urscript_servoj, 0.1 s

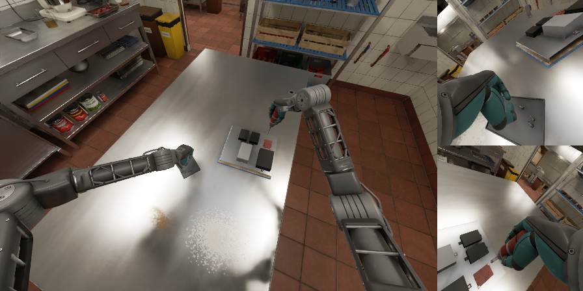R joints 50 26 -25 77 38 -81 6, 695 -262 963, -4 1 -100, 98 20 -4, 27, tips 15 24 124, 24 65 125, 6 66 125, -10 44 56. L joints 77 47 -107 101 40 -40 59, 559 154 796, 1 -1 -100, -93 36 -1, 1, tips 17 -35 106, 18 -59 107, 6 -44 72, -10 -40 66. Torso joints 330. Base. Head 0 58. Camera 228 0 1479, 52 0 -85, 0 -100 0
servoj([0.8714, 0.4556, -0.4376, 1.3421, 0.6558, -1.4064, 0.1052]) # right
rq_move(183) # right
set_thumb([0.015, 0.024, 0.124]) # right
set_index([0.024, 0.065, 0.125]) # right
set_middle([0.006, 0.066, 0.125]) # right
set_ring([-0.010, 0.044, 0.056]) # right
servoj([1.3411, 0.8143, -1.8637, 1.7603, 0.7039, -0.7055, 1.0339]) # left
rq_move(252) # left
set_thumb([0.017, -0.035, 0.106]) # left
set_index([0.018, -0.059, 0.107]) # left
set_middle([0.006, -0.044, 0.072]) # left
set_ring([-0.010, -0.040, 0.066]) # left
set_torso([0.330])
set_base([0.000, 0.000, 0.0000])
set_head([0.0013, 1.0191])

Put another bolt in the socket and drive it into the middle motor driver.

servoj([0.8847, 0.4556, -0.4364, 1.3430, 0.6583, -1.4201, 0.1059]) # right
rq_move(223) # right
set_thumb([0.018, 0.055, 0.113]) # right
set_index([0.022, 0.052, 0.120]) # right
set_middle([0.006, 0.052, 0.120]) # right
servoj([1.3354, 0.7980, -1.8466, 1.8015, 0.6199, -0.8558, 1.2527]) # left
rq_move(253) # left
set_thumb([0.018, -0.035, 0.106]) # left
set_middle([0.006, -0.044, 0.074]) # left
set_torso([0.323])
set_head([0.0012, 1.0201])
